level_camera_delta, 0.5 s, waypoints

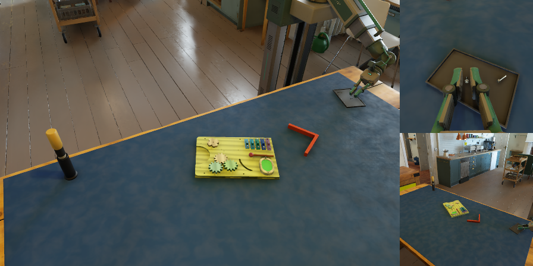R 750 840 1205, -71 47 -53, -60 0 80, 12. Base. Camera 872, 0 67 74, 100 0 0

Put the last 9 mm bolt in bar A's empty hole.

R499512499499500502499 B500500500
